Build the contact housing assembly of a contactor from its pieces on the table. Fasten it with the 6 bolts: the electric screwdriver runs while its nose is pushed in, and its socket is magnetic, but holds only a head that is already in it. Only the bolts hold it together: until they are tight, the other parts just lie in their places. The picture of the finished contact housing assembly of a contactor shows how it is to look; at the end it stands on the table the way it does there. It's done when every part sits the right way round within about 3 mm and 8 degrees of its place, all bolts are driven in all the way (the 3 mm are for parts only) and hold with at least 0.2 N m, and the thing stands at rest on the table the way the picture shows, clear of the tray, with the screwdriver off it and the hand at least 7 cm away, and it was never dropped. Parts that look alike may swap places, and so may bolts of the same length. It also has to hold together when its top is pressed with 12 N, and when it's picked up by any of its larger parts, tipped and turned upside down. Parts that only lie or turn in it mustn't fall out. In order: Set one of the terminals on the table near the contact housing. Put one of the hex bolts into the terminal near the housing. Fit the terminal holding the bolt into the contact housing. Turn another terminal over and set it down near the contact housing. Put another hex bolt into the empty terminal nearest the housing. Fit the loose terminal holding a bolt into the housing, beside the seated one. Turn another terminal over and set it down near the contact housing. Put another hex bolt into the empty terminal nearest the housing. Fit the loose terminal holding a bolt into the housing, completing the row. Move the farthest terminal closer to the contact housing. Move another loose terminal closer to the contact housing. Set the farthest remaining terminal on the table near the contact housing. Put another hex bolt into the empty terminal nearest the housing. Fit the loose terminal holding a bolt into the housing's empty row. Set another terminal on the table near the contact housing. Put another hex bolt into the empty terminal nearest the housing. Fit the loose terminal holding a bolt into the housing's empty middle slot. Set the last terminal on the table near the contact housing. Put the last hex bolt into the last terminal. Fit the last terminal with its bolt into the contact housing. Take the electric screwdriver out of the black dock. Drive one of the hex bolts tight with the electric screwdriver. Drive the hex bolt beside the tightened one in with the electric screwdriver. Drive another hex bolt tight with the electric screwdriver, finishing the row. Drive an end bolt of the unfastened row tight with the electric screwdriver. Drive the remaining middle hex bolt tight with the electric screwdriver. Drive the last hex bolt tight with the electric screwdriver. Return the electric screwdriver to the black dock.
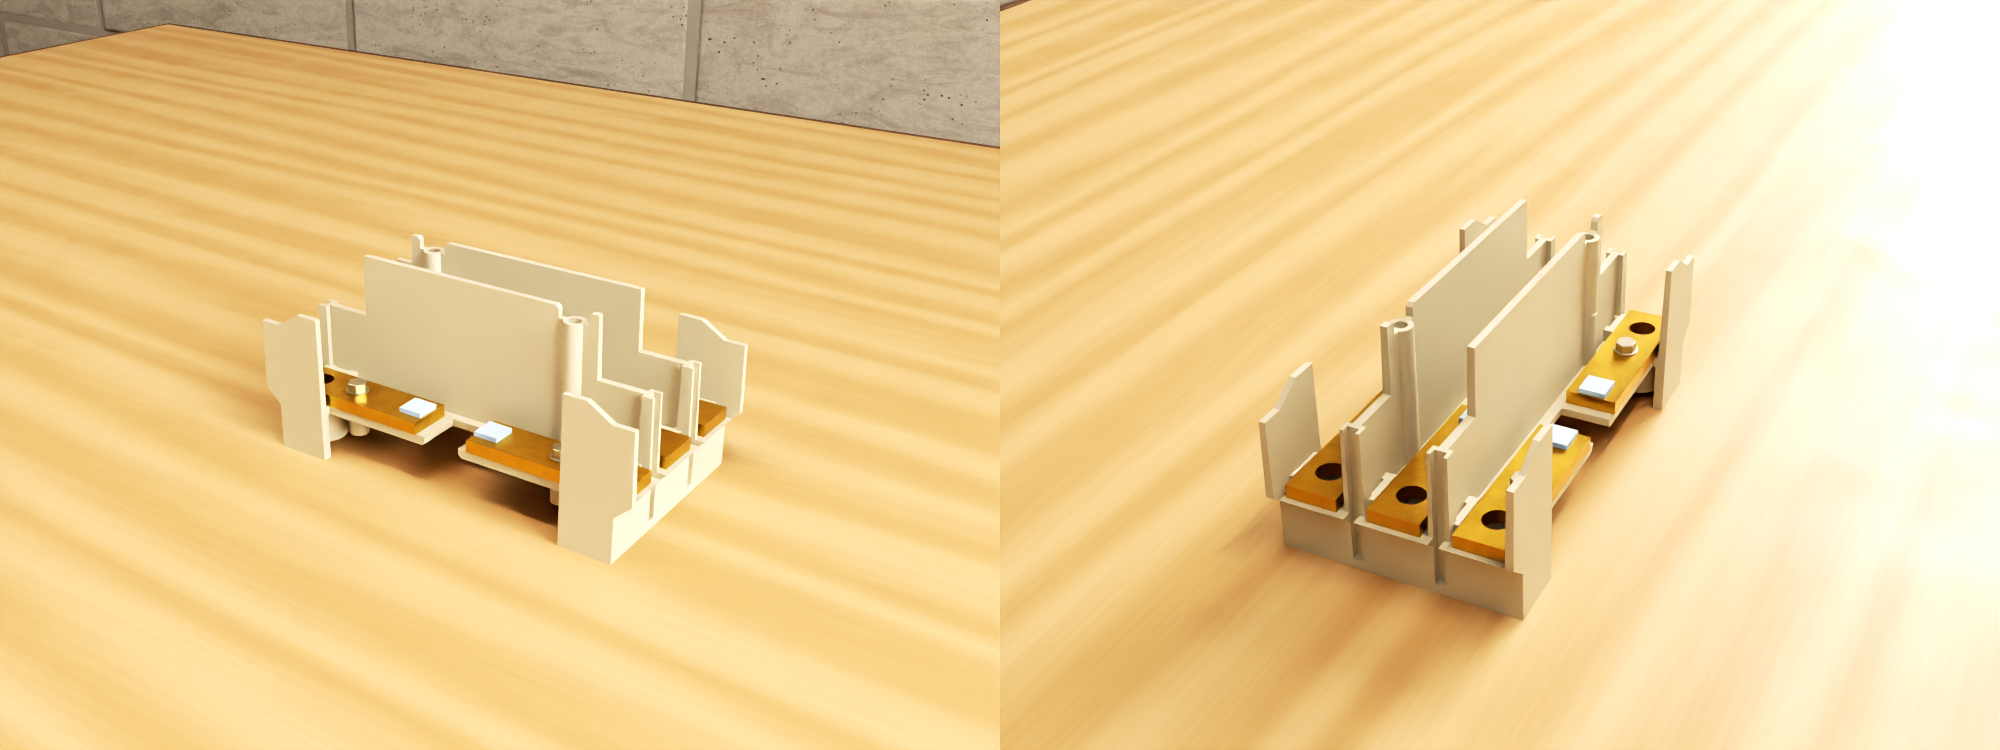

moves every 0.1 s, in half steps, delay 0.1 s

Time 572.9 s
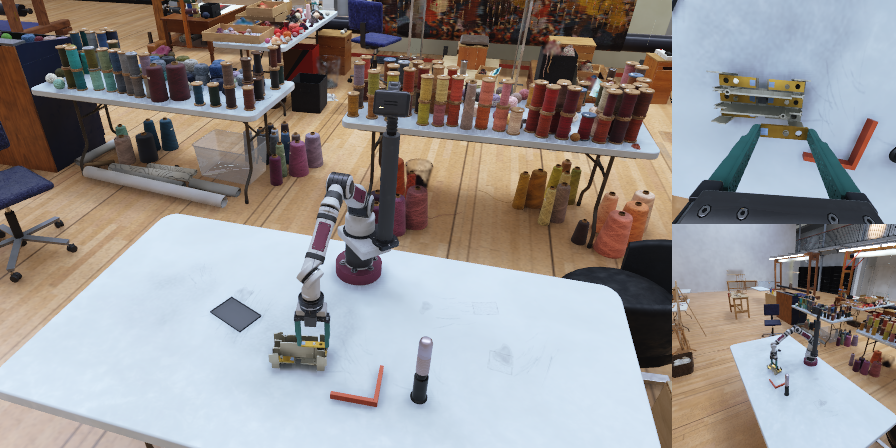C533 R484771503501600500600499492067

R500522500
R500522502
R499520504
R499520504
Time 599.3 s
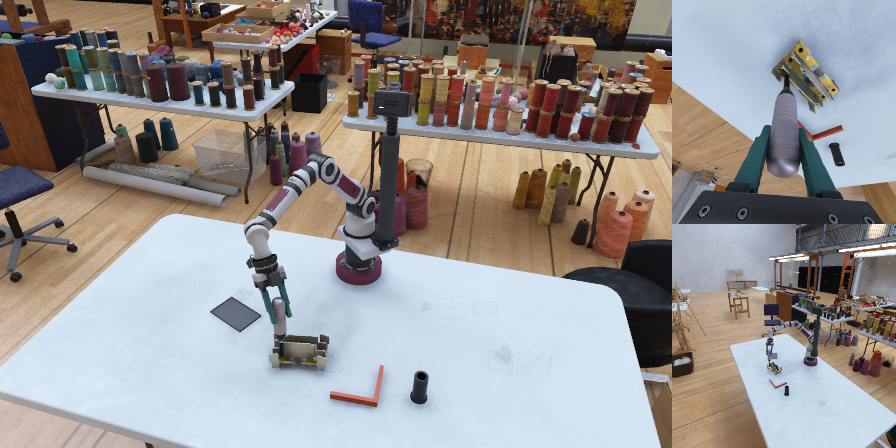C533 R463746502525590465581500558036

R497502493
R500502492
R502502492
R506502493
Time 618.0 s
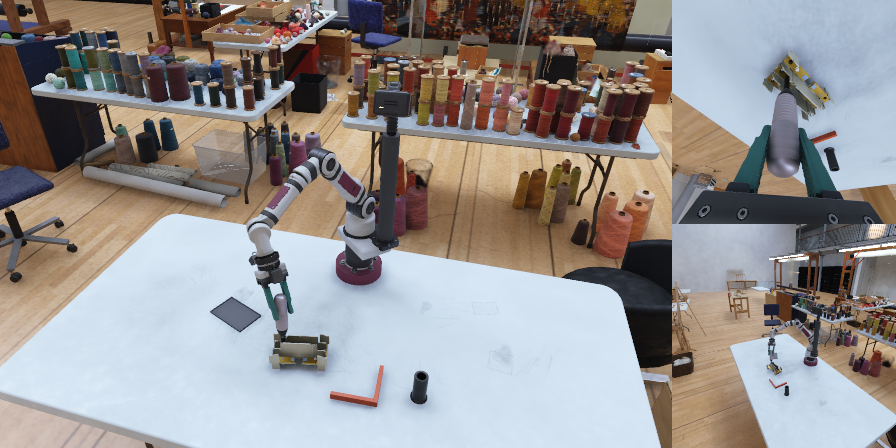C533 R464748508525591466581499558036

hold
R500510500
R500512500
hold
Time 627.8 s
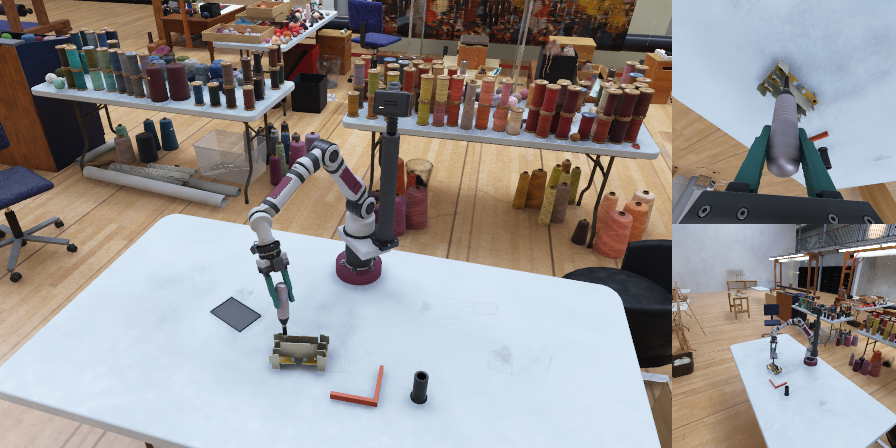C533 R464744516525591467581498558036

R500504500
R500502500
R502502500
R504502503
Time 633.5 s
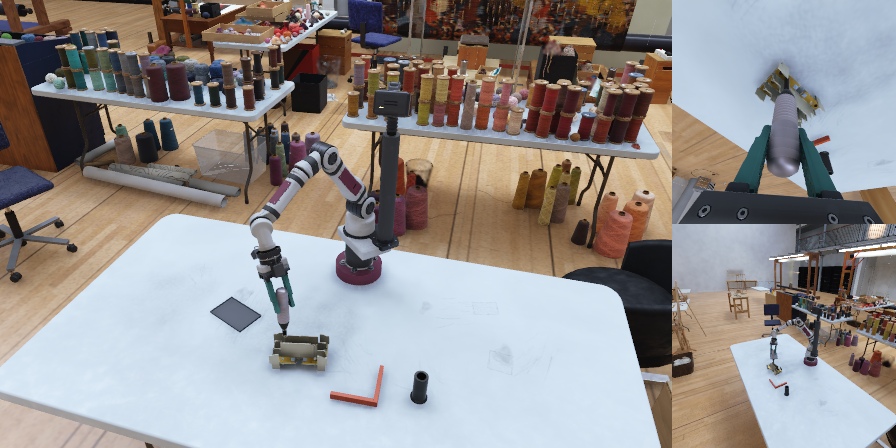C533 R464749516525591468581499558036

hold
hold
hold
hold
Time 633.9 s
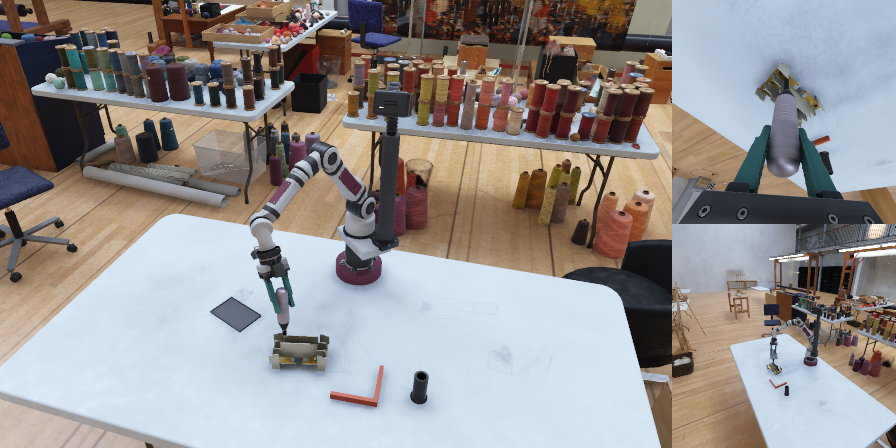C533 R464749516525591468581499558036

hold
hold
hold
hold
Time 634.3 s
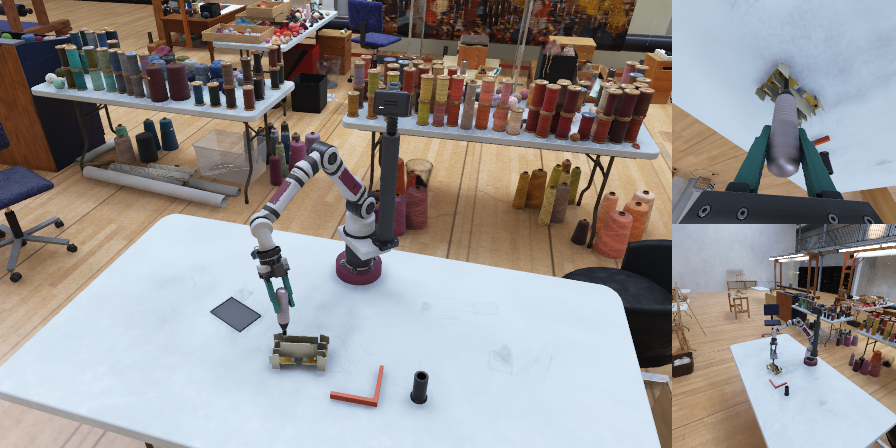C533 R464749516525591468581499558036

hold
hold
hold
hold
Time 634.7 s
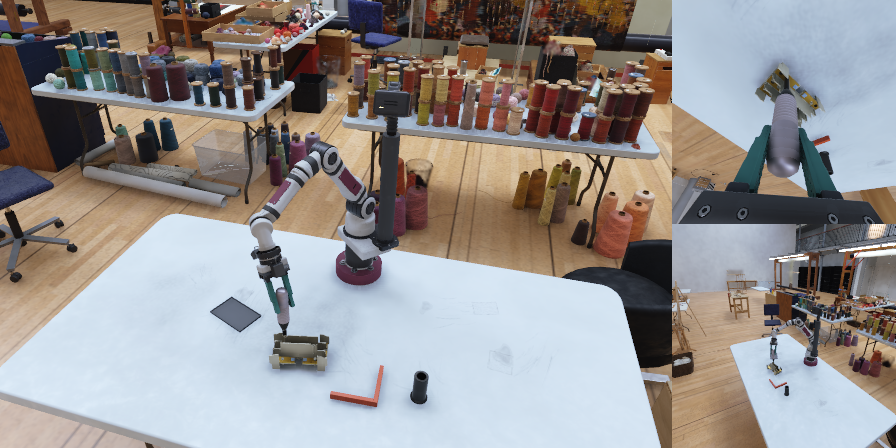C533 R464749516525591468581499558036

hold
hold
hold
hold
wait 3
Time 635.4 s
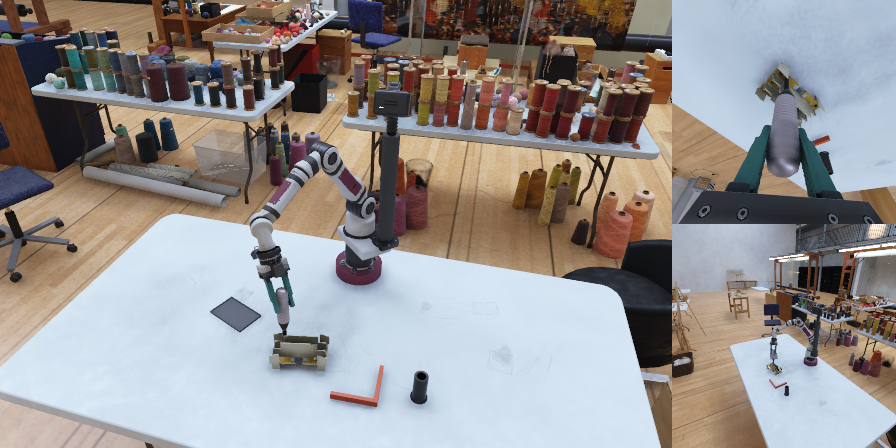C533 R464749516525591468581499558036

hold
hold
R504510499499500504500
R511510498500500508500
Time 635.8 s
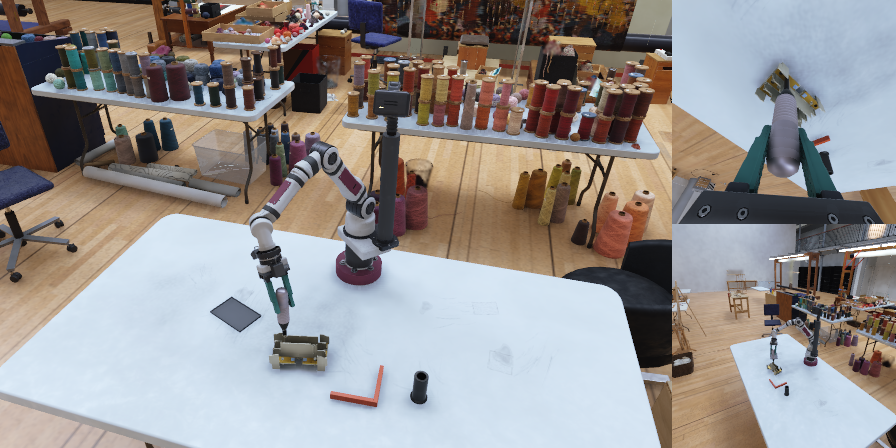C533 R464749516525591468581499558036

R523512497503500517500
R534514495505500526500
R538518496506498530500
R537522497506498532500
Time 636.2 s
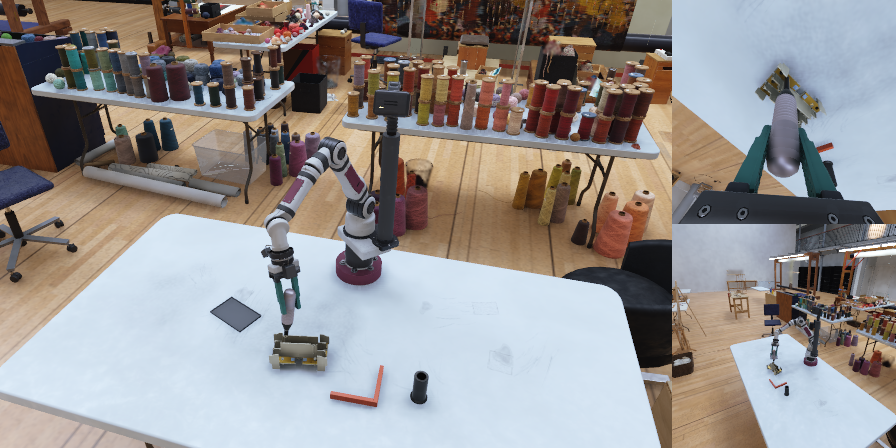C533 R469749515511595470581509558036

R537524497506498532500
R535526497506498532500
R529520496505498524500
R522512494501498515500
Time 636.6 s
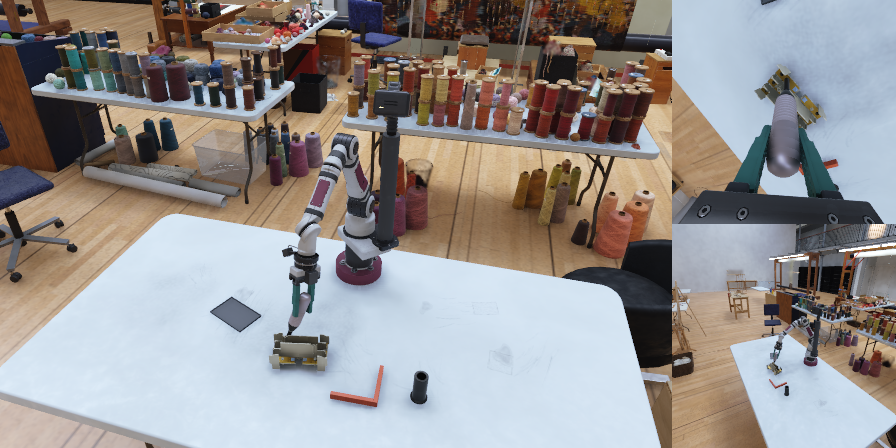C533 R476752514490596474577524558036

R513502495499498506500
R509492496
R503484496497498495500
R500476498495498493500
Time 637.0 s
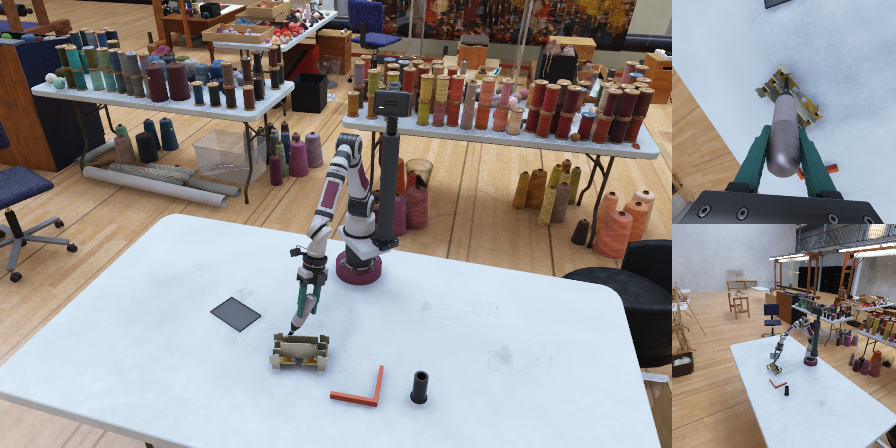C533 R478751513486596474576527559036

R498476500
R498482500500500498500
R500490500
hold
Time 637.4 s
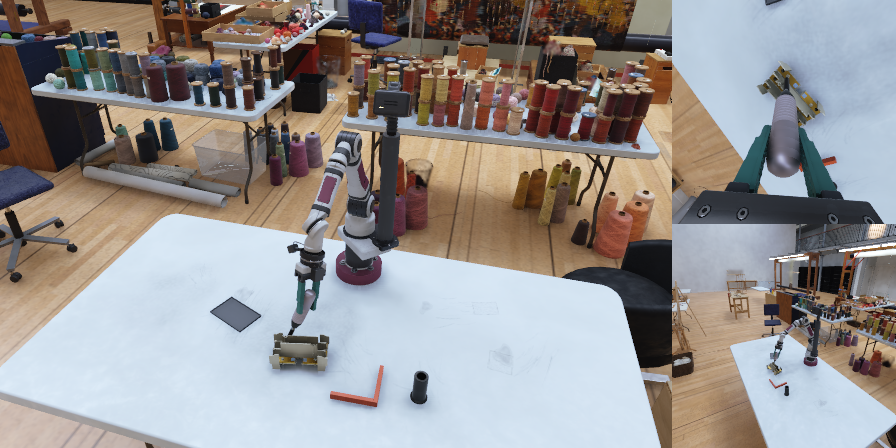C533 R478747513489596473577525559036

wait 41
R498496500
R494494501500500498500
R485486505500500492500
R474472507497502483500
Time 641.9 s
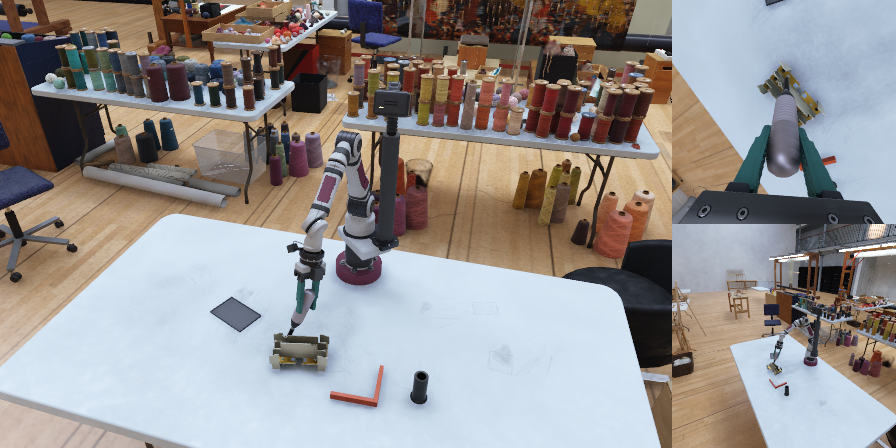C533 R478747513490596474577525559036

R463456509497502475500
R455442509497502467500
R460440508495500466500
R473446505493500472500
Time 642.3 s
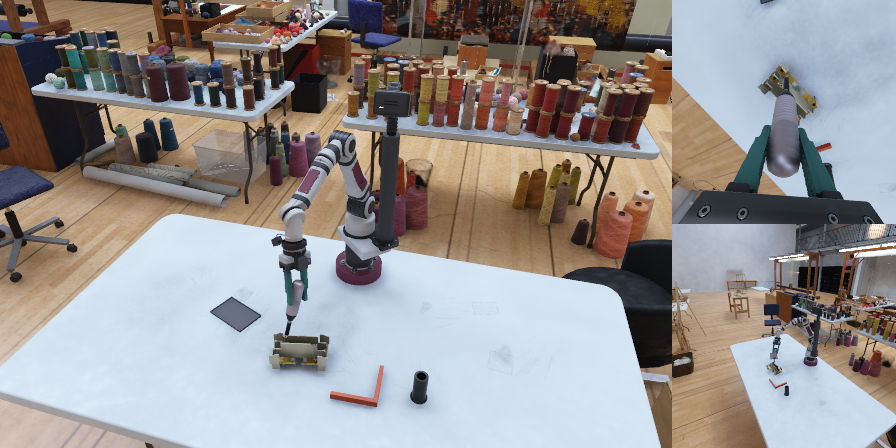C533 R471739515507596472581511558036

R498462502496500479500
R531478500499500487500
R555490499
R570494498
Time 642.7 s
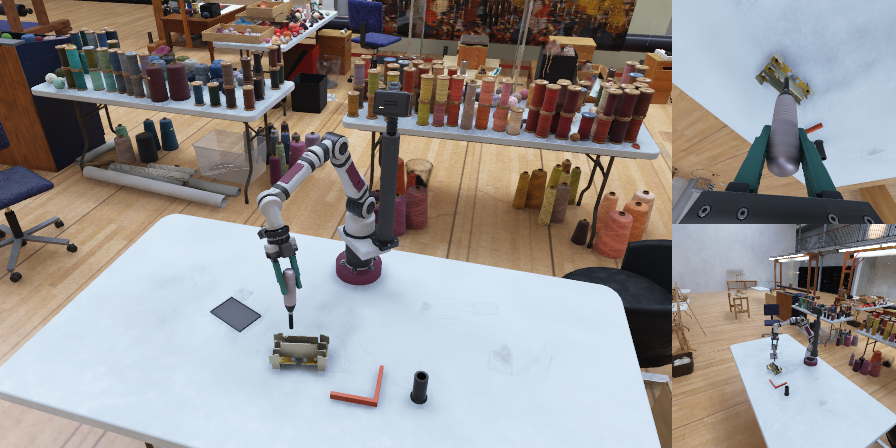C533 R471731515523592469581499558036

R572500498
R562508498
R545516499
R527524499
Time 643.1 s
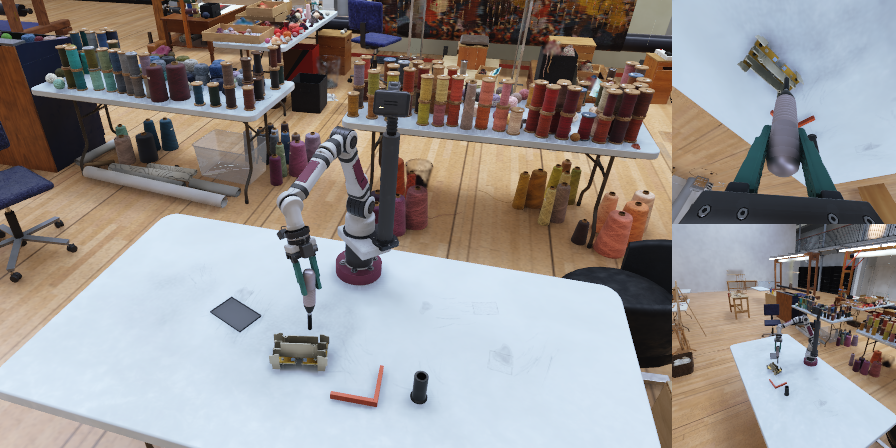C533 R485732515522592469582500558036

R510524500
R502516500
R500508500
hold
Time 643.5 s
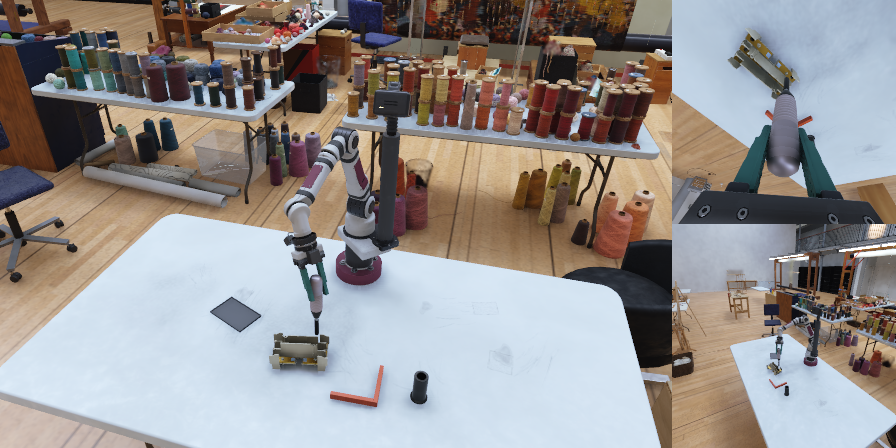C533 R488736515523592469581499558036

hold
hold
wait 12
R500500502498500498500
R500506502
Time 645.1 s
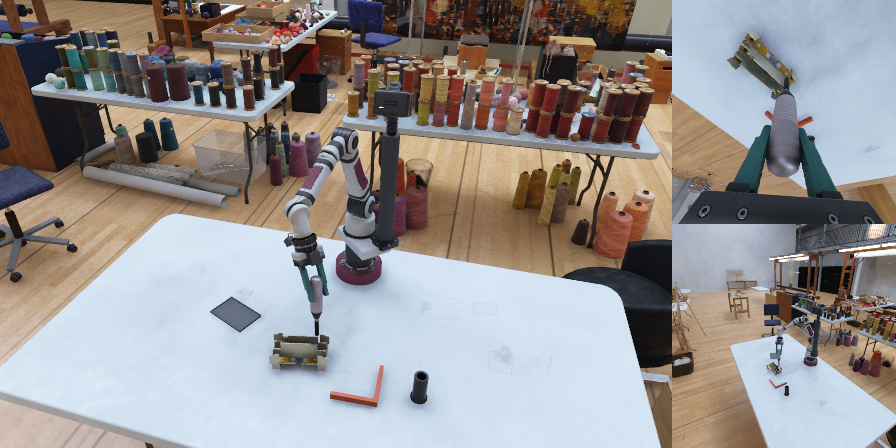C533 R488737515523592469581499558036

R498518500
R498528498
R500530500
R500526502
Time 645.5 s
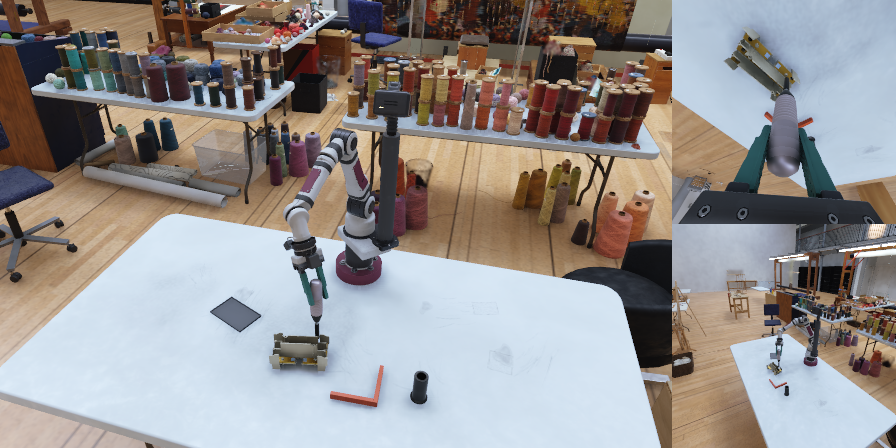C533 R488741514524592469581499558036

R500518500
R500512500
R500506500
R500502500
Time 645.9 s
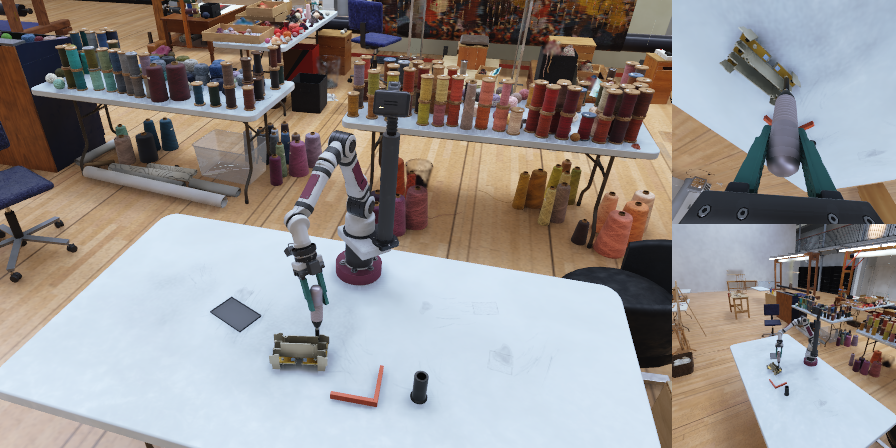C533 R488745515524592469581499558036

R502504498
R504504501
R505504505
R503504505
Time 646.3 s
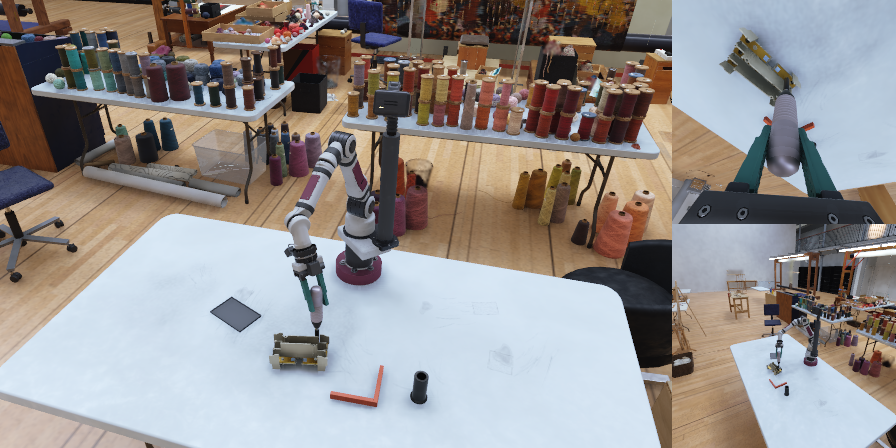C533 R488746515523592469581499558036

R497502504
R493502503
R492504500
R495504497
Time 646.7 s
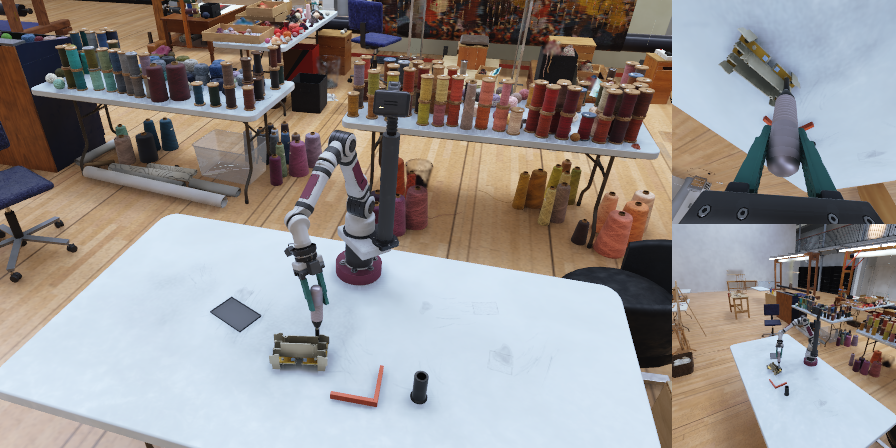C533 R488746515524592468581499558036

R495504495
R499502494
R502502492
R506502493
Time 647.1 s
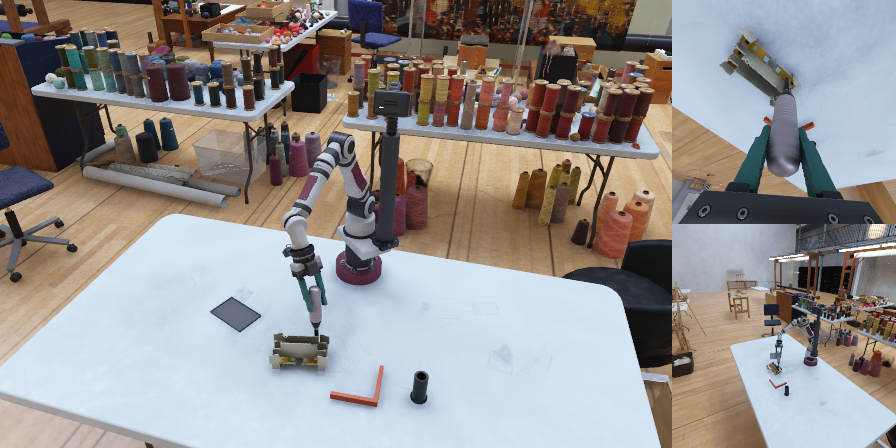C533 R487746514524592469581498558036

R505502495
R506502499
R508502502
R504502503
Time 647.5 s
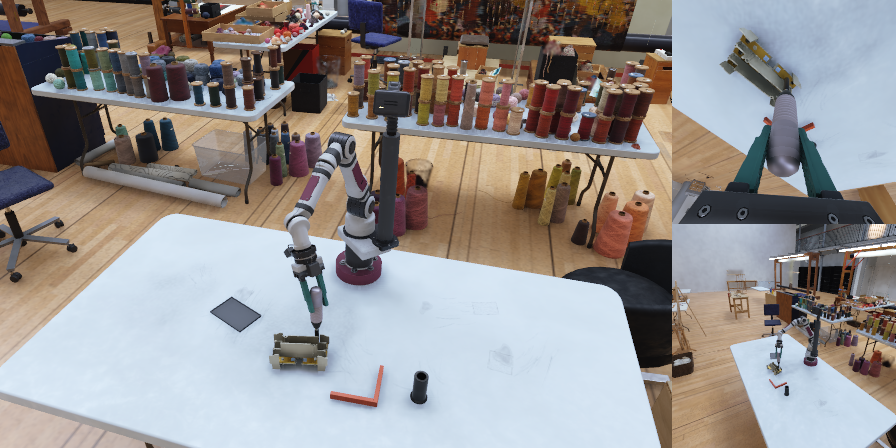C533 R488746514523593470581498558036

R498498502
R494498499
R496498499
R500498500
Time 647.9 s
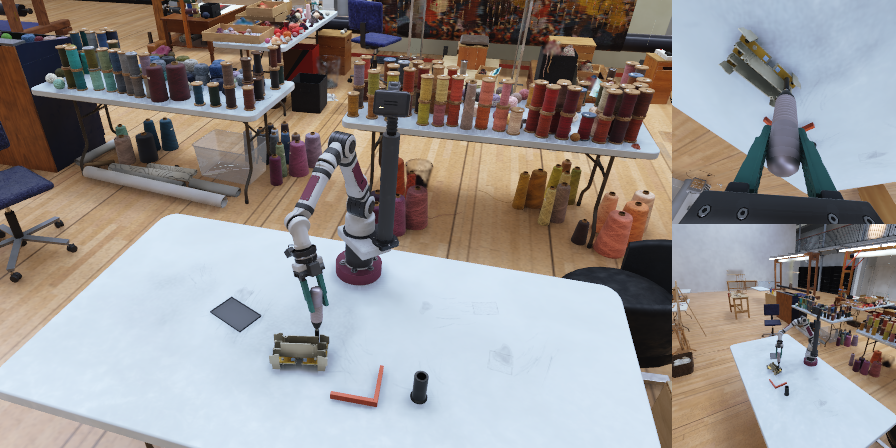C533 R488746514524592469581499558036

hold
hold
hold
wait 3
R500502500
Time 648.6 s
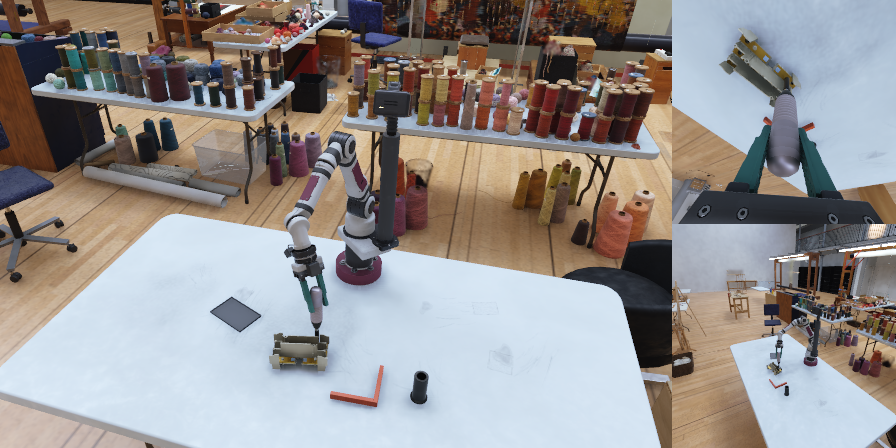C533 R488746515524592469581499558036

R500506500
R502508500
R502508500
R500508500
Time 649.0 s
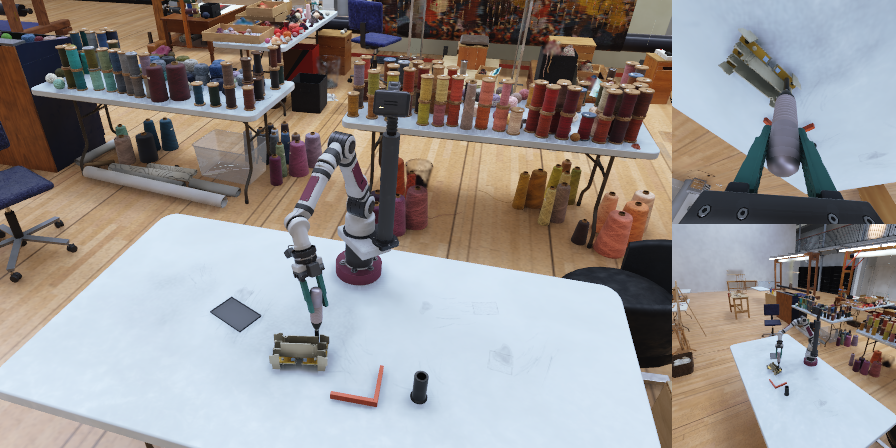C533 R488747515523592469581499558036

R500508500
R500508498
hold
R500508498
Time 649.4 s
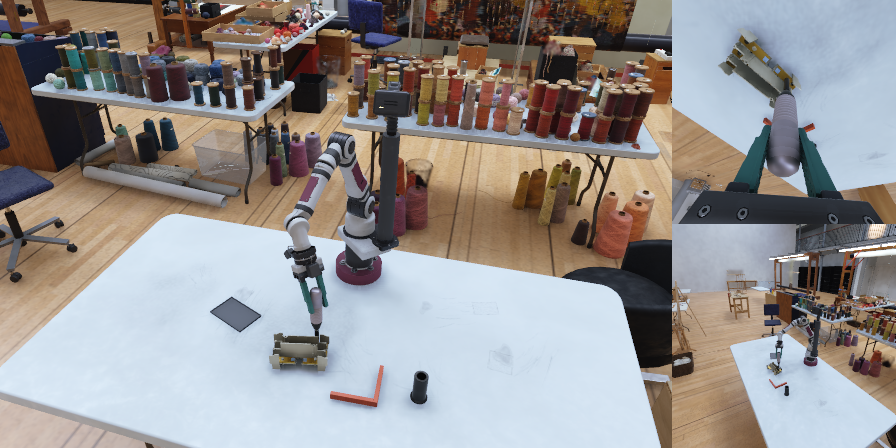C533 R488747515524592469581499558036

hold
R502508500
R502508500
R502510500
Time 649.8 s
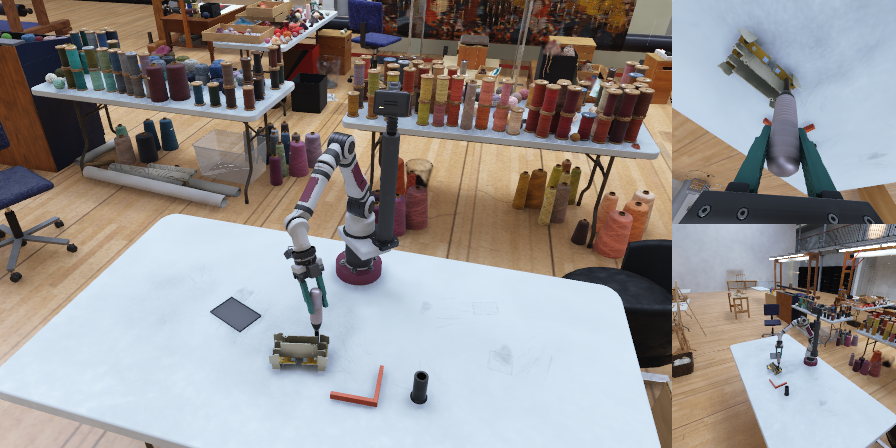C533 R488748515524592469581499558036

hold
hold
hold
R502510498
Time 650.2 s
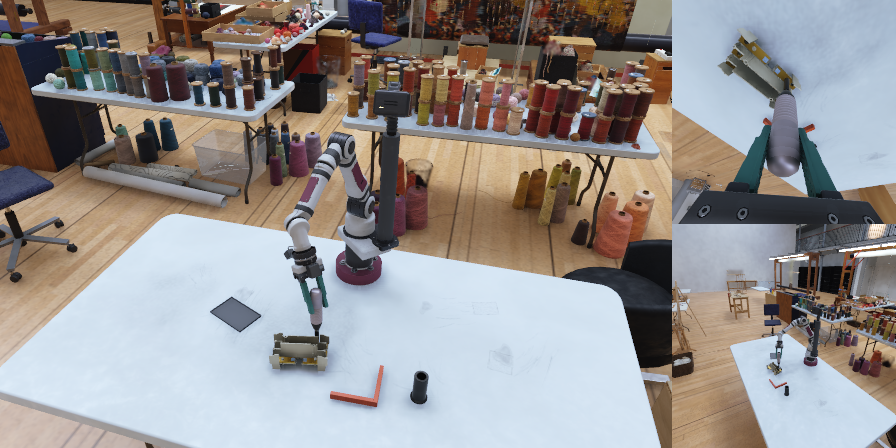C533 R488748515524592469581499558036

R502512498
hold
hold
hold
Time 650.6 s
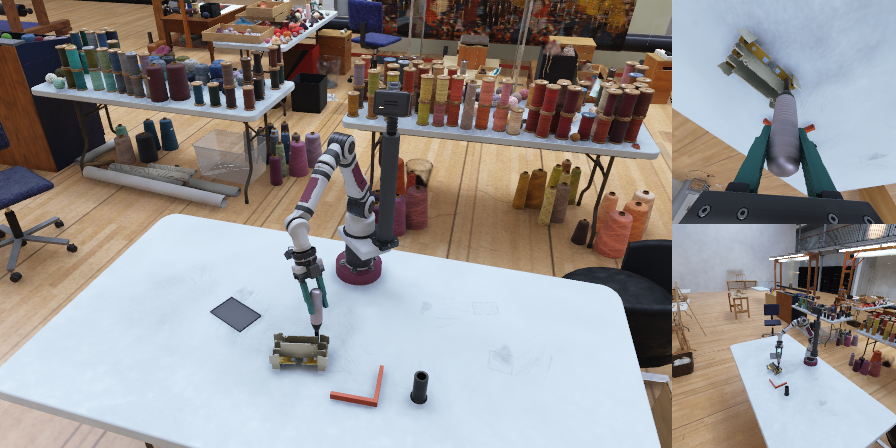C533 R488748515523592469581499558036

hold
R500512500
hold
hold
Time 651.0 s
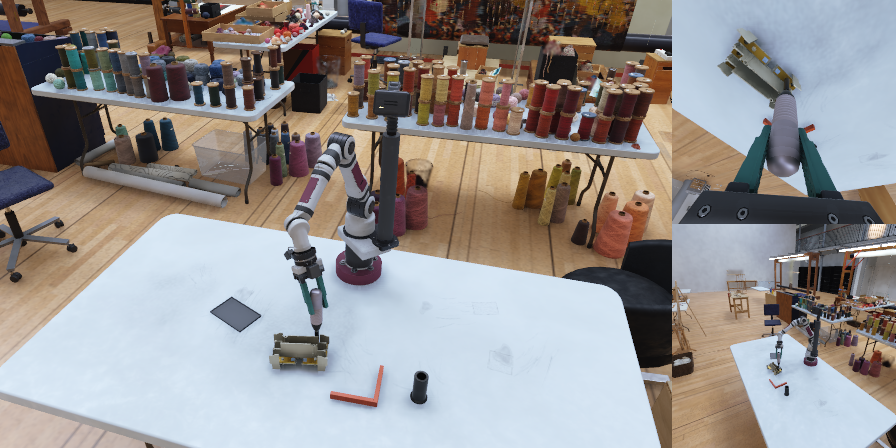C533 R488748515524592469581499558036

R502512500
hold
R502512500
hold
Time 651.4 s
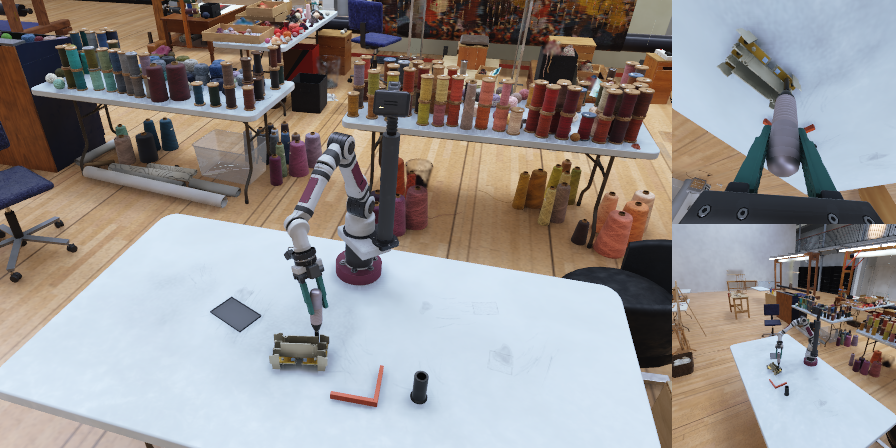C533 R488749515524592469581499558036

hold
R502512500500500500500
hold
hold
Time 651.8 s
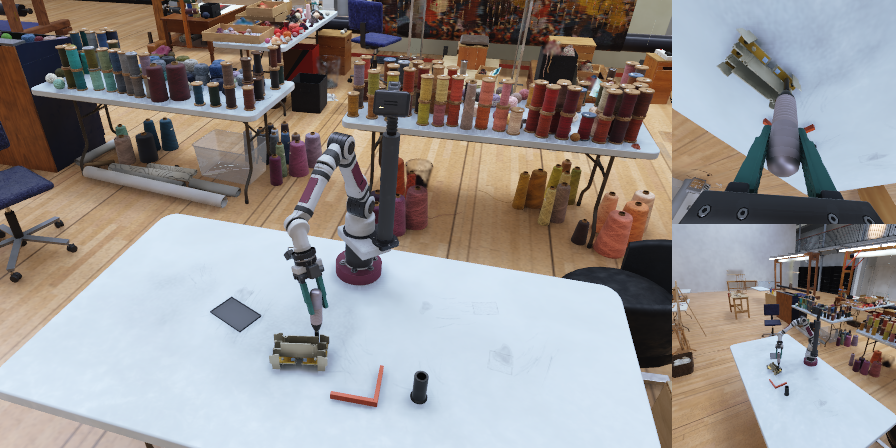C533 R488749515524592469581499558036

hold
hold
hold
hold
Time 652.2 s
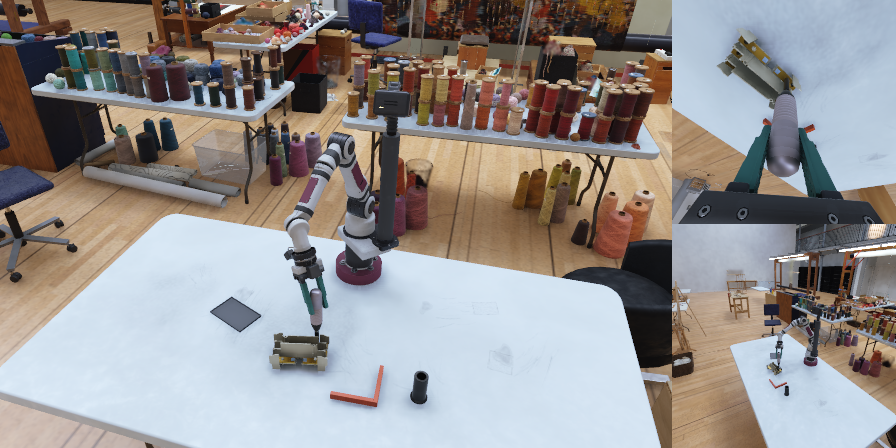C533 R488749515524592469581499558036

hold
hold
hold
hold
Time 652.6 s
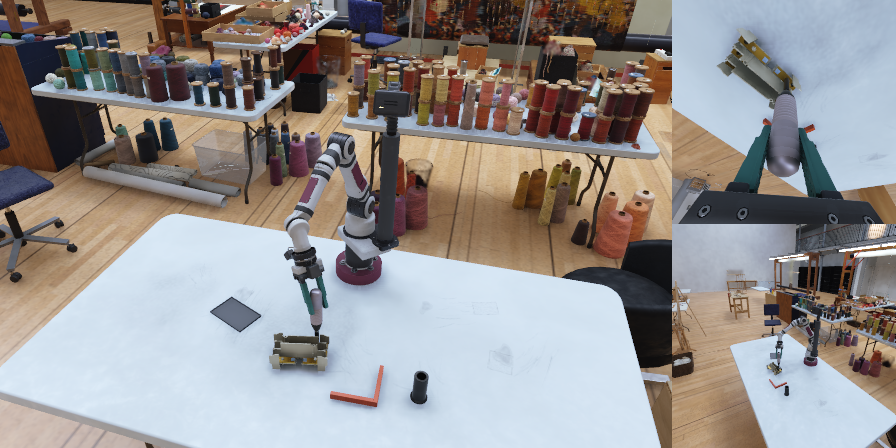C533 R488749515524592469581499558036

hold
hold
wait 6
R500512500
R496512499501500496500
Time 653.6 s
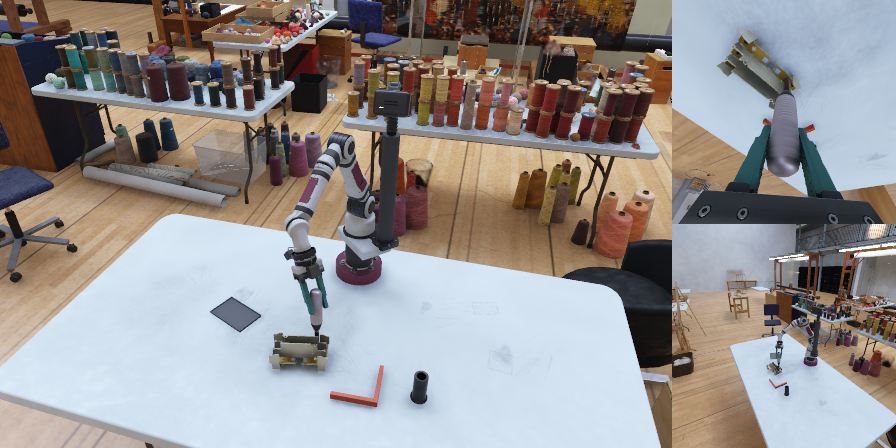C533 R488749515524592469581499558036

R488512498502500490500
R478512498502500480500
R470514498501500474500
R464516497502502470500
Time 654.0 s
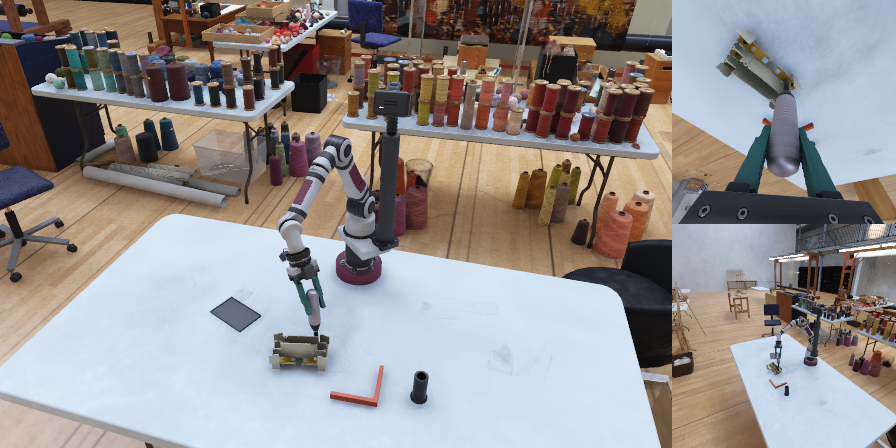C533 R485748515531590470581492559036

R462518496503502466500
R462522496503502466500
R464522499502502470500
R474518499501502476500
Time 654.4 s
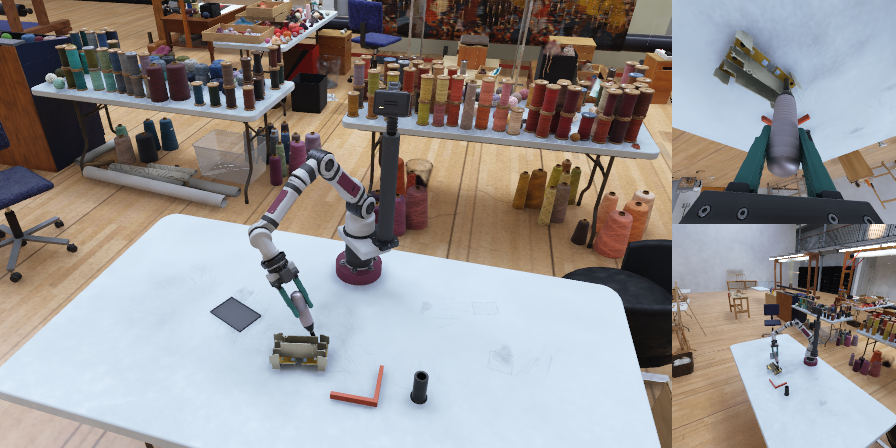C533 R477749514550582471577474558036

R484512499501500486500
R494502499
R498494500
R500484500501502504500
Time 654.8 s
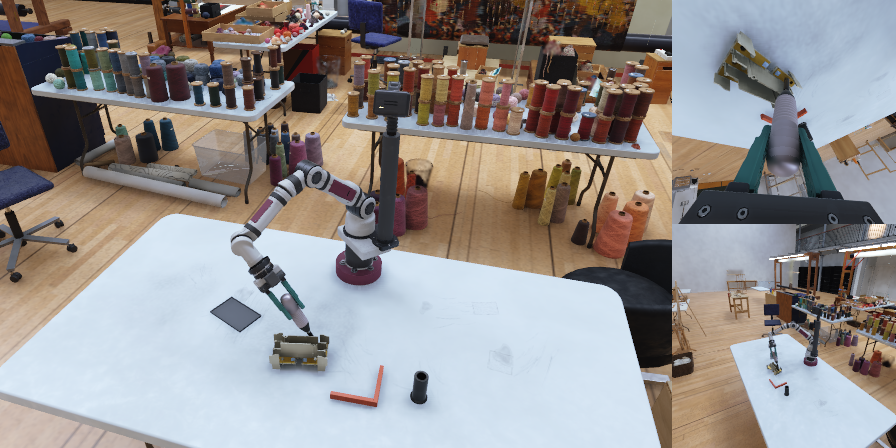C533 R473750514559575472573464558036

R502478500501500504500
R502476500499500504500
R502484500500500502500
R502492500
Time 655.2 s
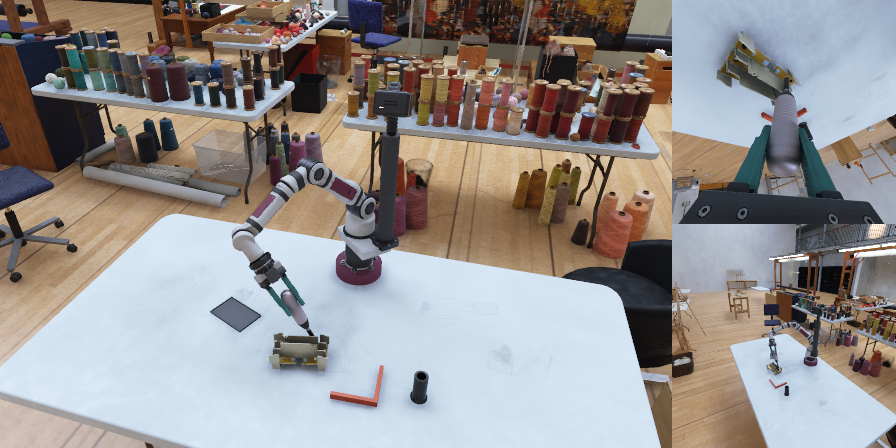C533 R473746514557577472574466558036

hold
hold
hold
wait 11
R502494498500500502500
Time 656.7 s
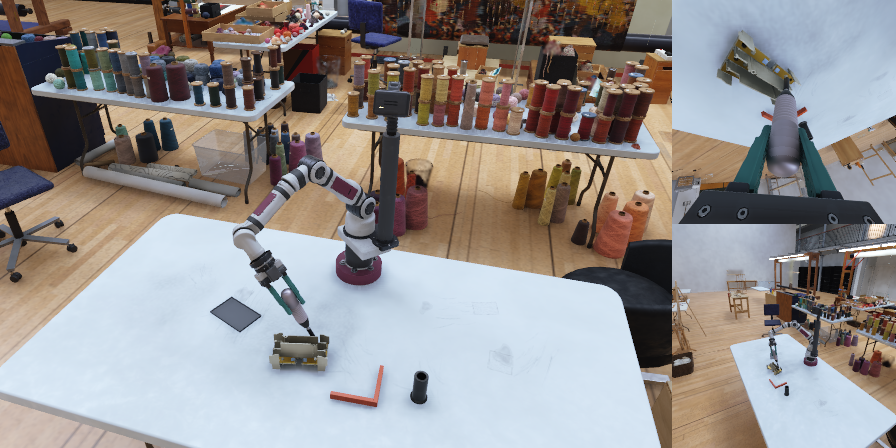C533 R473746514557577472575467558036

R506490499499500504500
R518476502500500512500
R530462502499500522500
R542450503497500532500
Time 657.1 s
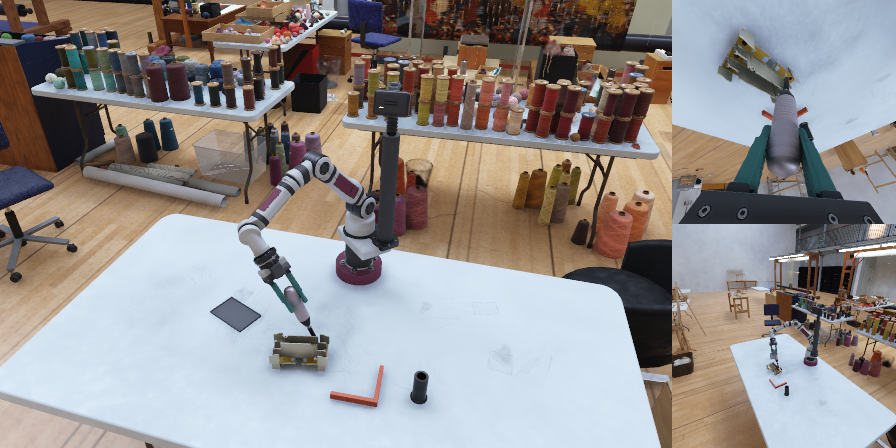C533 R476743514551581471577472558036

R548446504499498536500
R548448496497498532500
R542456484497498526500
R530478472498500518500
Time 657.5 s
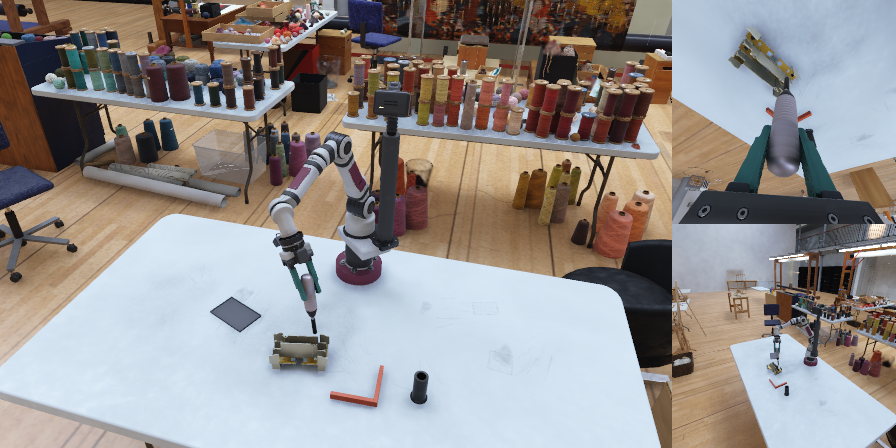C533 R485733513530590469581493558036

R517498465
R508516471500500502500
R501524484
R499522496
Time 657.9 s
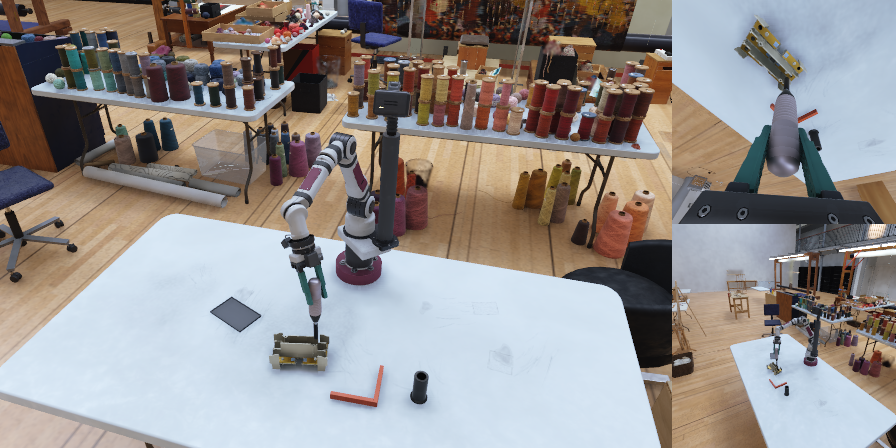C533 R488733507524592469581498558036

R498512500
hold
R500500500
hold
hold
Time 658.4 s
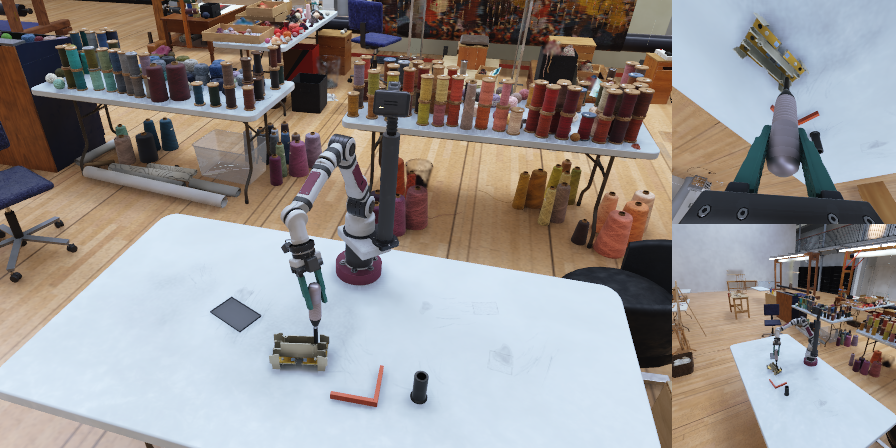C533 R488736507524592469581498558036

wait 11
R500500502
R500510502
R500522502
R500530502
R500530500
